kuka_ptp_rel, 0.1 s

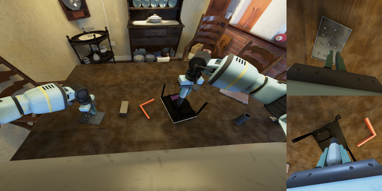R joints 91 47 -74 97 -101 95 -132, 503 -268 202, 0 0 -100, 0 100 0, 33. L joints 93 46 -104 82 83 -65 -55, 512 319 42, -1 0 -100, 100 -8 -1, 10. Torso joints 474. Base. Camera 144 -5 629, 64 -4 -76, -6 -100 0

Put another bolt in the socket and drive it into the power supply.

R: GRIP(22.3)
